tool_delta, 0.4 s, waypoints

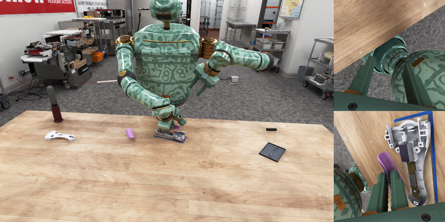R 29 506 845, 23 77 60, -29 64 -71, 6. L 140 352 921, -42 84 35, -64 -54 54, 42. Base. Camera 1326, 0 45 89, 100 -1 0

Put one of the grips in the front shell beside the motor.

R499503503500500500499 L500500500500500500500 B500500500
